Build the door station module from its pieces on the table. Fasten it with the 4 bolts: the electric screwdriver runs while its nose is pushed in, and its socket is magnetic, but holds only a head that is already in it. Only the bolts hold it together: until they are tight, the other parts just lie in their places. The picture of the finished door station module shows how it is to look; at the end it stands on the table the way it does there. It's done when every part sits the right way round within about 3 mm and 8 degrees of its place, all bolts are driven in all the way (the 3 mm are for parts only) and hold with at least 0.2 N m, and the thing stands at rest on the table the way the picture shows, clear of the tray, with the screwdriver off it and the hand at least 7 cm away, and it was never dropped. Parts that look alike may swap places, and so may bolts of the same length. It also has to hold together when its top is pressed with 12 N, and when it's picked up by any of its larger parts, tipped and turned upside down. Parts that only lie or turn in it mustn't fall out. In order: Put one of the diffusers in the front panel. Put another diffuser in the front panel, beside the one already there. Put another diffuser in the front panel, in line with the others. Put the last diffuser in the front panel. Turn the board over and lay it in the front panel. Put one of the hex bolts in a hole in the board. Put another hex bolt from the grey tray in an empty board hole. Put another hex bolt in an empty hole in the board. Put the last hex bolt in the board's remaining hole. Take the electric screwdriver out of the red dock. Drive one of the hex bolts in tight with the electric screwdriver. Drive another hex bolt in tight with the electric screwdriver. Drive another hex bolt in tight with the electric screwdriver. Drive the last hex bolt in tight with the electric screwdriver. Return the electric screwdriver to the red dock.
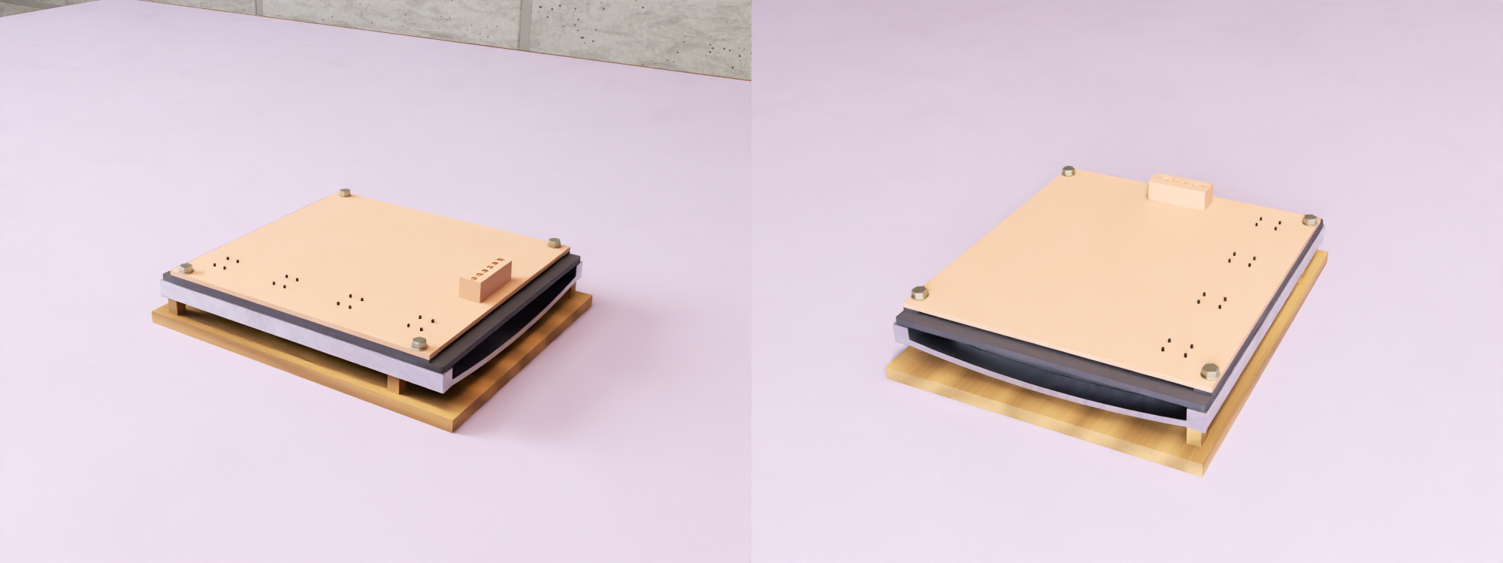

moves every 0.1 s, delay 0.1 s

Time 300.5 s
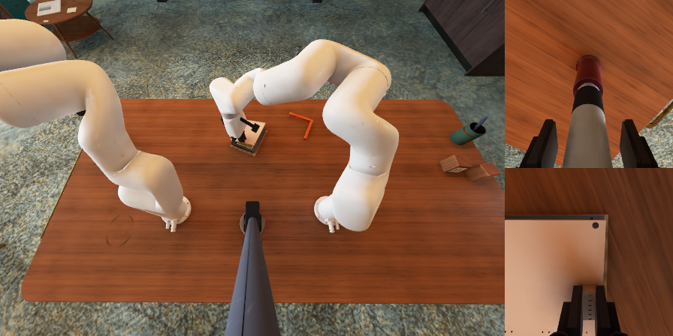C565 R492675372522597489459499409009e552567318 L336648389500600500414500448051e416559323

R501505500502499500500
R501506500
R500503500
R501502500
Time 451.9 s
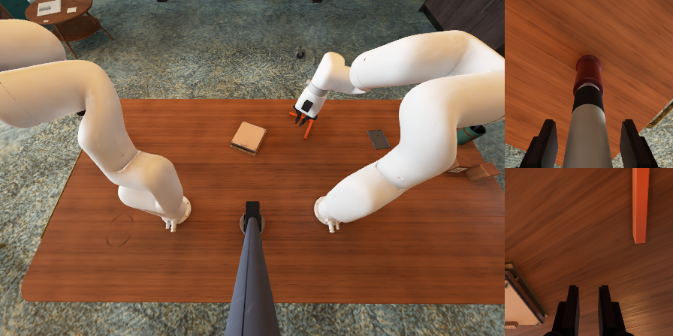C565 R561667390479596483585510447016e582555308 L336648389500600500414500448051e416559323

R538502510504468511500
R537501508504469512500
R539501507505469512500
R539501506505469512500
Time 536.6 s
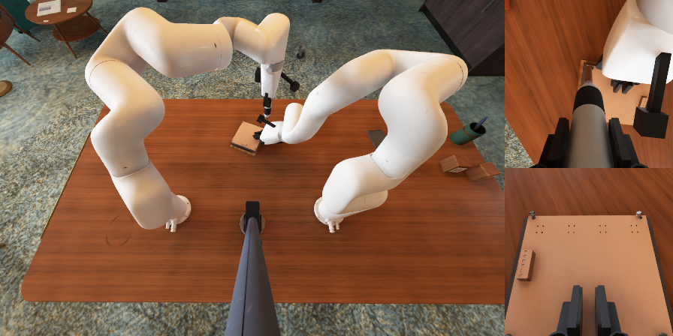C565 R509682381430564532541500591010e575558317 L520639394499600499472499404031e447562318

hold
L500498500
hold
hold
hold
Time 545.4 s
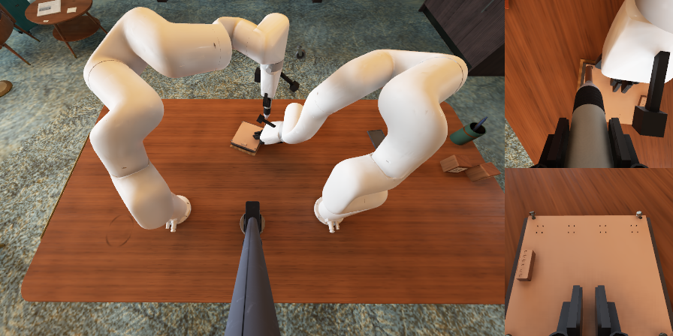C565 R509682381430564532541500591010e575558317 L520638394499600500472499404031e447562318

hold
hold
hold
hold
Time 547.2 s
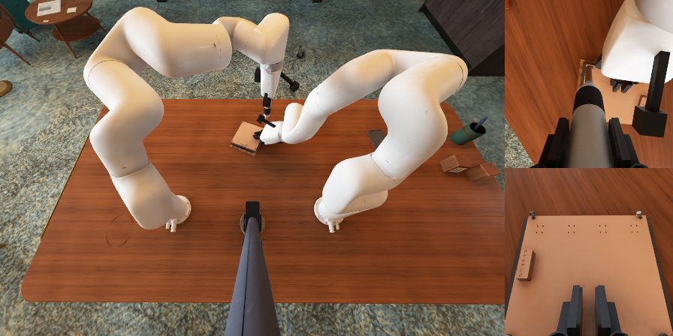C565 R509682381430564532541500591010e575558317 L520638394499600500472499404031e447562318

hold
hold
hold
hold
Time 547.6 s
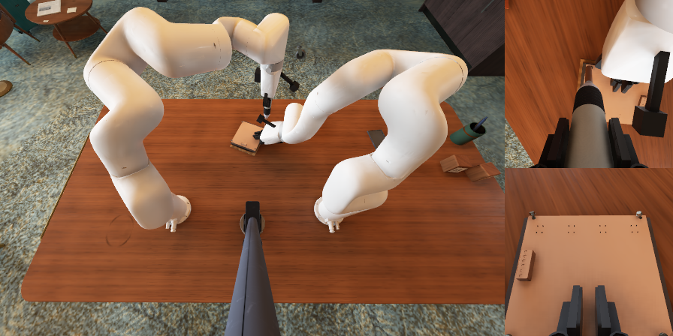C565 R509682381430564532541500591010e575558317 L520638394499600500472499404031e447562318

hold
hold
hold
hold
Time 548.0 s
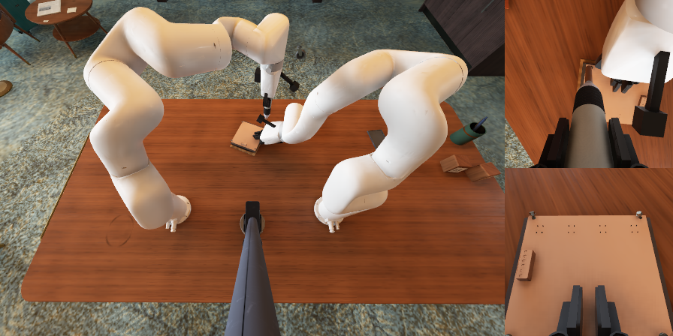C565 R509682381430564532541500591010e575558317 L520638394499600500472499404031e447562318

hold
hold
hold
hold
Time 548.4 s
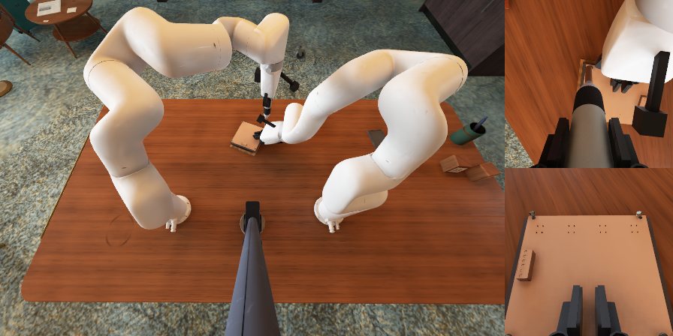C565 R509682381430564532541500591010e575558317 L520638394499600500472499404031e447562318

hold
hold
hold
hold
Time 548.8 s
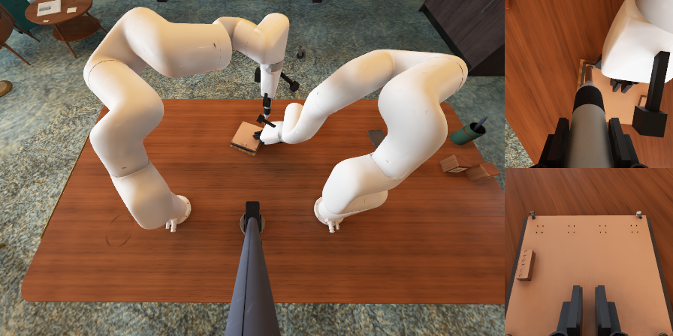C565 R509682381430564532541500591010e575558317 L520638394499600500472499404031e447562318

hold
hold
hold
hold
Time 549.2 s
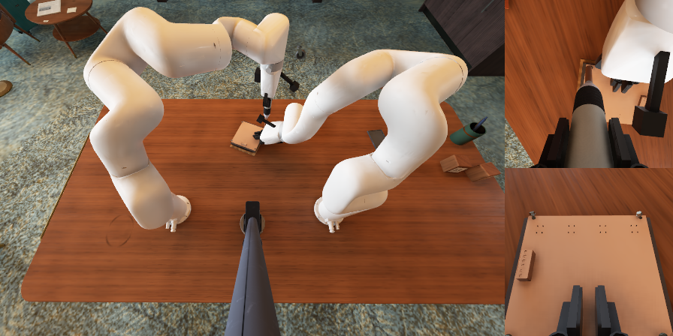C565 R509682381430564532541500591010e575558317 L520638394499600500472499404031e447562318

hold
hold
hold
hold
hold
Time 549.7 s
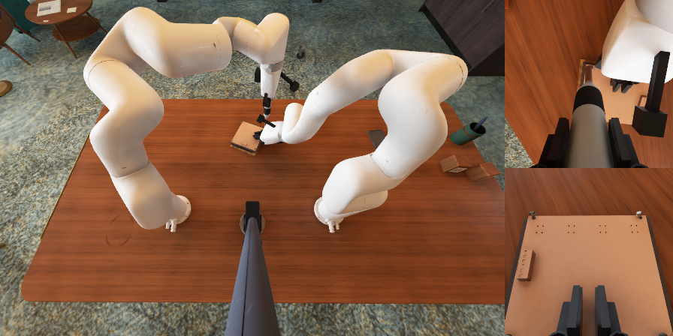C565 R509682381430564532541500591010e575558317 L520638394499600500472499404031e447562318

hold
hold
L500499499
L499500499
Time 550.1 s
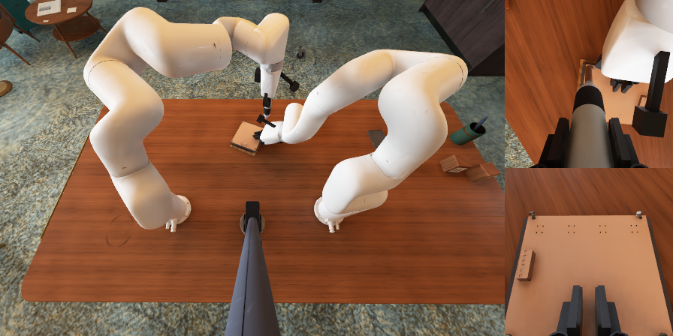C565 R509682381430564532541500591010e575558317 L520638394499600500472499404031e447562318

L498500498
L498500498
L499500498
hold
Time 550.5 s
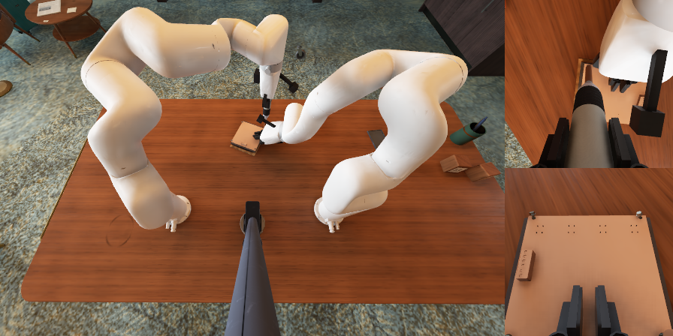C565 R509682381430564532541500591010e575558317 L519639393499600500472499404031e446561317

hold
hold
hold
hold
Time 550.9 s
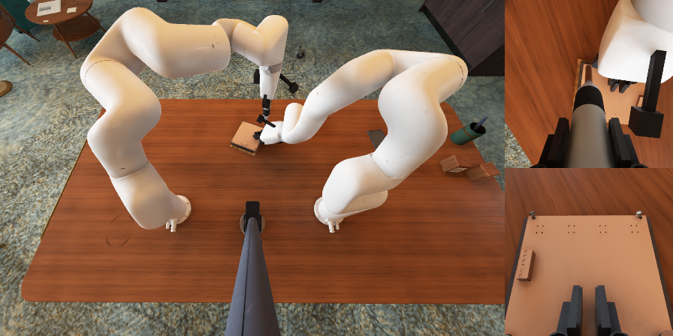C565 R509682381430564532541500591010e575558317 L519639393499600500472499404031e446561317

hold
hold
hold
hold
hold
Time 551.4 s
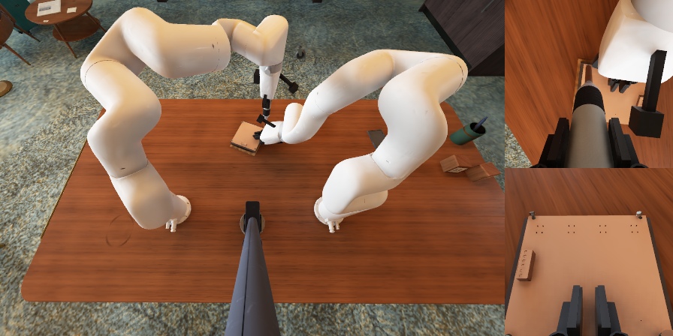C565 R509682381430564532541500591010e575558317 L519639393499600500472499404031e446561317

hold
hold
hold
hold
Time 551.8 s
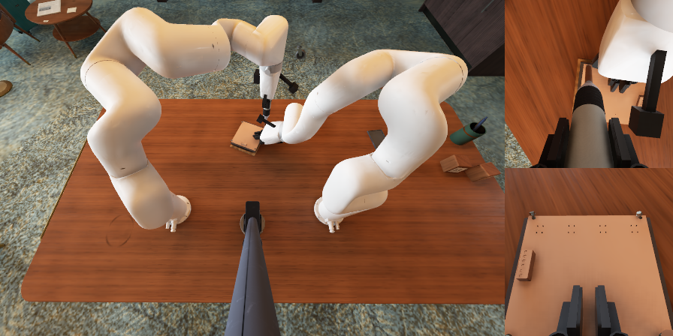C565 R509682381430564532541500591010e575558317 L519639393499600500472499404031e446561317

hold
hold
hold
hold
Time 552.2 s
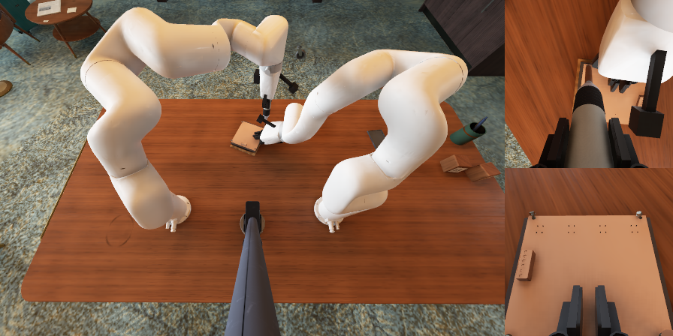C565 R509682381430564532541500591010e575558317 L519639393499600500472499404031e446561317

hold
hold
hold
hold
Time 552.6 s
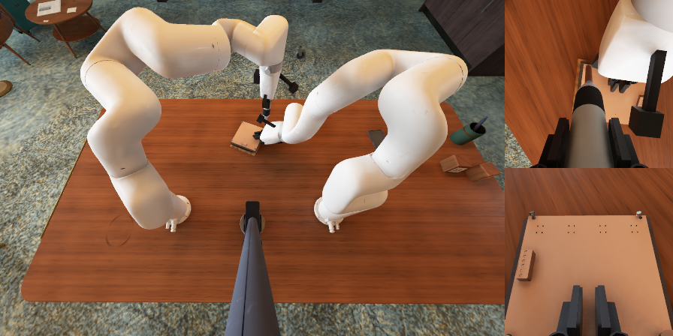C565 R509682381430564532541500591010e575558317 L519639393499600500472499404031e446561317

hold
hold
hold
hold
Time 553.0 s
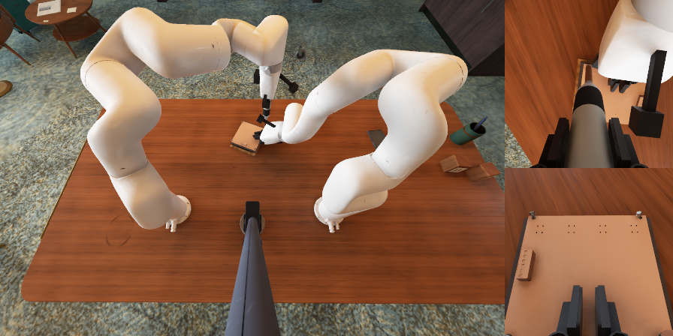C565 R509682381430564532541500591010e575558317 L519639393499600500472499404031e446561317

hold
hold
hold
hold
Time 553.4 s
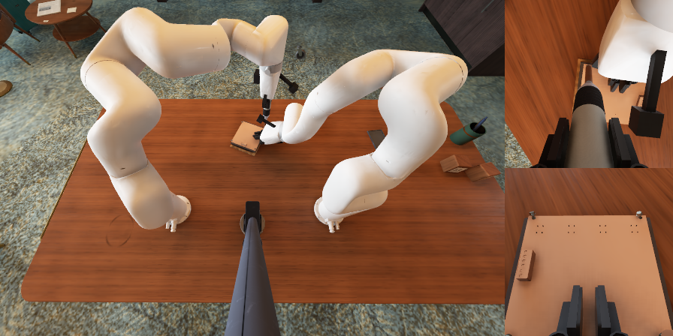C565 R509682381430564532541500591010e575558317 L519639393499600500472499404031e446561317

hold
hold
hold
hold
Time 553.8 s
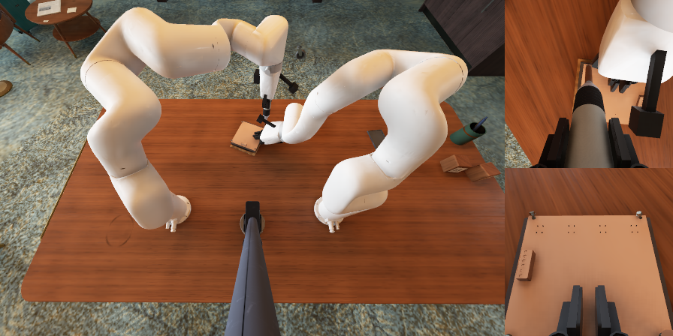C565 R509682381430564532541500591010e575558317 L519639393499600500472499404031e446561317

hold
hold
hold
hold
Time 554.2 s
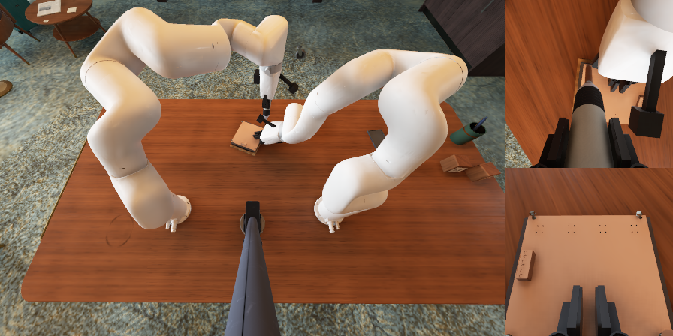C565 R509682381430564532541500591010e575558317 L519639393499600500472499404031e446561317

hold
hold
hold
hold
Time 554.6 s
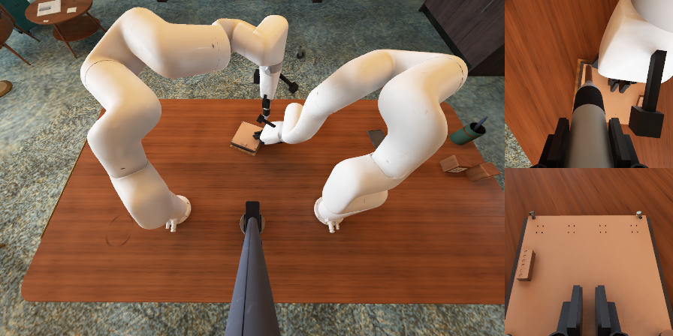C565 R509682381430564532541500591010e575558317 L519639393499600500472499404031e446561317

hold
hold
hold
hold
hold
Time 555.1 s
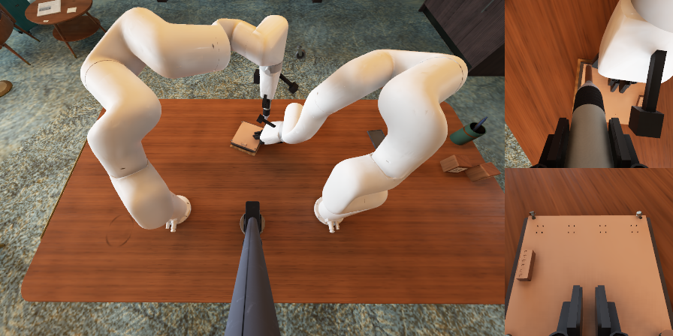C565 R509682381430564532541500591010e575558317 L519639393499600500472499404031e446561317

hold
hold
hold
hold
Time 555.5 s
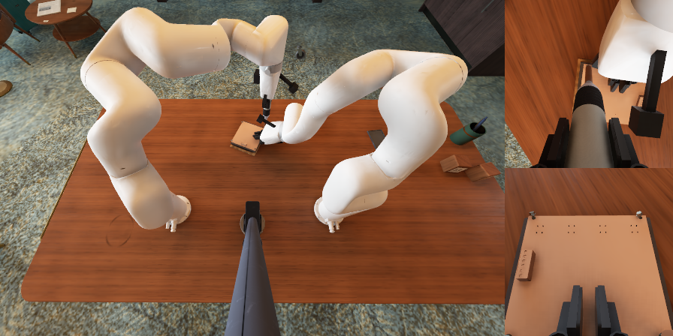C565 R509682381430564532541500591010e575558317 L519639393499600500472499404031e446561317

hold
hold
hold
hold
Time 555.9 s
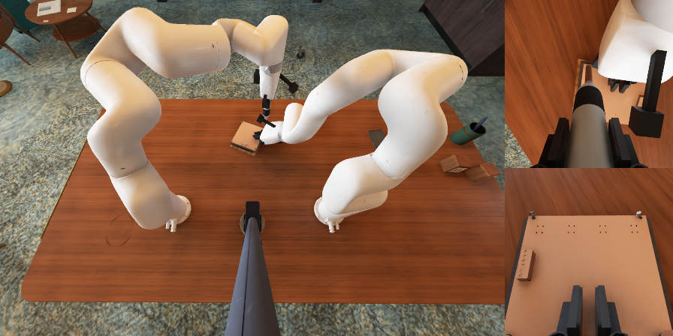C565 R509682381430564532541500591010e575558317 L519639393499600500472499404031e446561317

hold
hold
hold
hold
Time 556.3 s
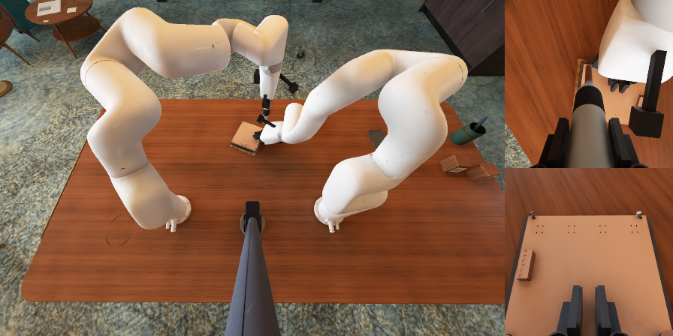C565 R509682381430564532541500591010e575558317 L519639393499600500472499404031e446561317

hold
hold
hold
hold
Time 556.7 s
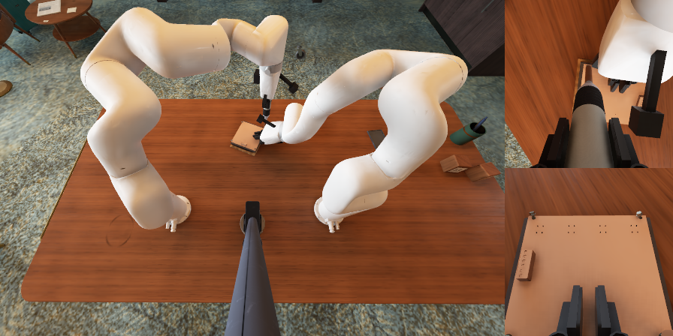C565 R509682381430564532541500591010e575558317 L519639393499600500472499404031e446561317

hold
hold
hold
hold
hold
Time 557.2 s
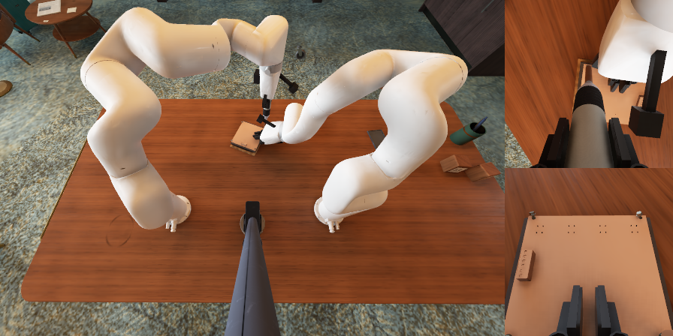C565 R509682381430564532541500591010e575558317 L519639393499600500472499404031e446561317

hold
L500498500
L500494501
L500488501
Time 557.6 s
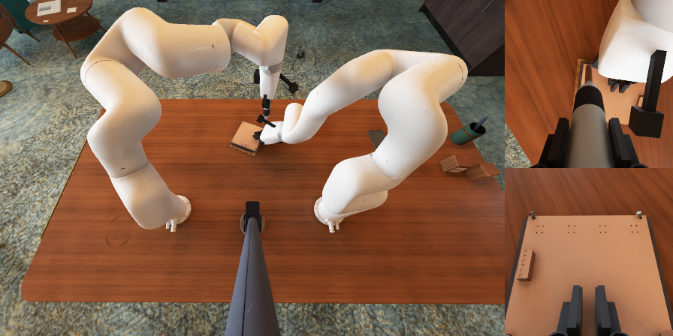C565 R509682381430564532541500591010e575558317 L519639393499600499472499404031e446561317

L501485502
L501486501
L500491501
hold
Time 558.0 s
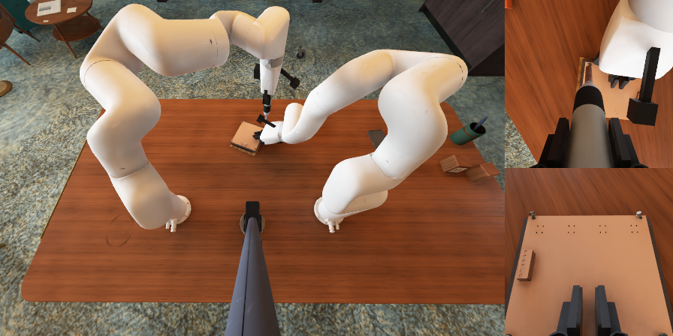C565 R509682381430564532541500591010e575558317 L519634393499600500472499404031e446561317

hold
hold
hold
hold
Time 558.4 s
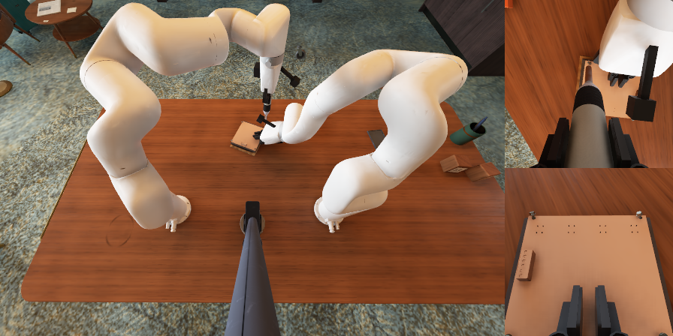C565 R509682381430564532541500591010e575558317 L519633393499600499472499404031e446561317

hold
hold
hold
hold
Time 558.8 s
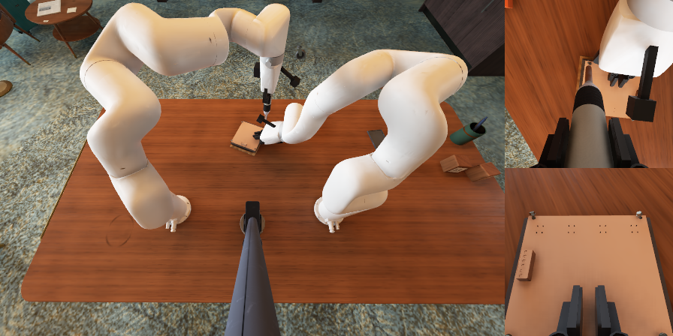C565 R509682381430564532541500591010e575558317 L519633393499600500472499404031e446561317

hold
hold
hold
hold
hold
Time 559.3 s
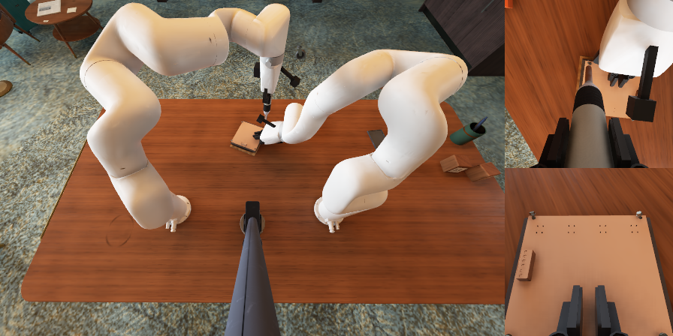C565 R509682381430564532541500591010e575558317 L519633393499600500472499404031e446561317

hold
hold
hold
hold
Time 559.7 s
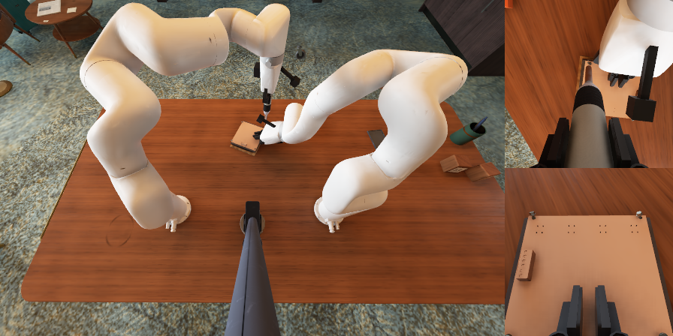C565 R509682381430564532541500591010e575558317 L519633393499600500472499404031e446561317

hold
hold
hold
hold
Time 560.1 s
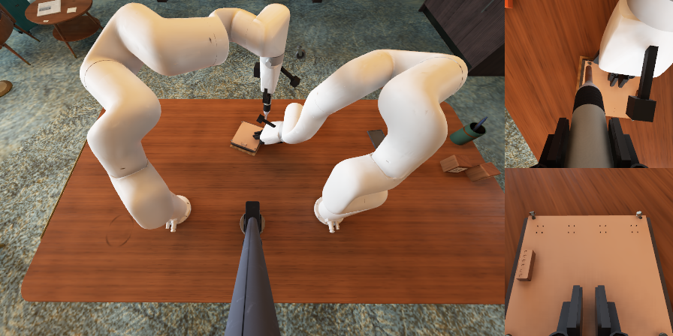C565 R509682381430564532541500591010e575558317 L519633393499600500472499404031e446561317

hold
hold
hold
hold
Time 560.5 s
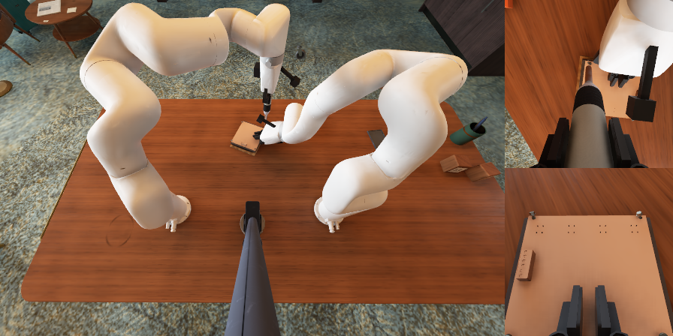C565 R509682381430564532541500591010e575558317 L519633393499600500472499404031e446561317

hold
hold
hold
hold
hold
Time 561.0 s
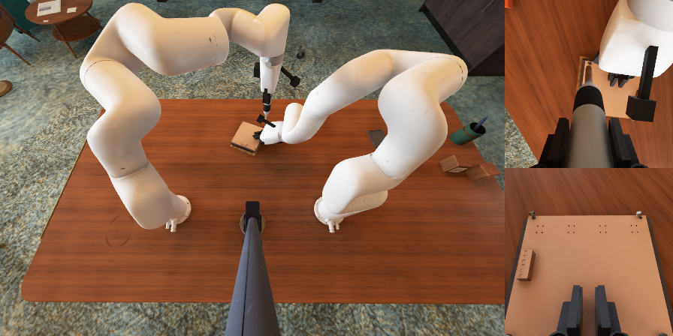C565 R509682381430564532541500591010e575558317 L519633393499600500472499404031e446561317

hold
hold
hold
hold
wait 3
